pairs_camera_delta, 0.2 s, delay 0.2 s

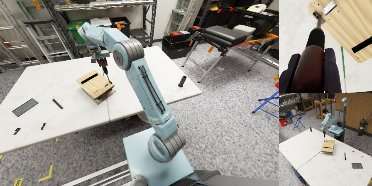R -272 -198 654, 1 64 77, -94 27 -21, 34. Base. Camera 673, 0 -62 -78

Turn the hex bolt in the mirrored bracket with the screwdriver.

position x=-5 y=+2 z=+3 rotation rx=-0.5 ry=+0.9 rz=-0.8 grip=-9
